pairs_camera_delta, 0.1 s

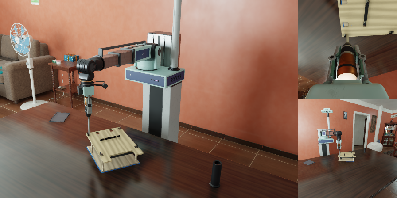R -313 53 1455, -3 94 35, 43 32 -84, 34. Base. Camera 792, 3 -94 -35

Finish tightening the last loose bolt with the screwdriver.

position x=+1 y=+1 z=+0 rotation rx=-0.1 ry=+0.0 rz=+0.0 grip=-34
